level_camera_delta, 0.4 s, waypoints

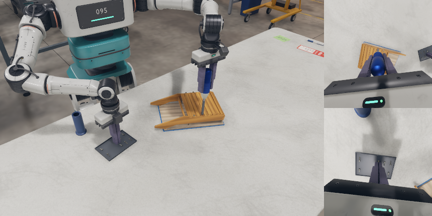R -193 794 760, 1 100 -2, 69 0 72, 2. L 172 600 865, 0 100 -1, -85 0 -53, 37. Base. Camera 809, 0 63 77, 100 0 0

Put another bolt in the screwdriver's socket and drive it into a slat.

R510469511506525492498 L500506500500500500490 B500500500
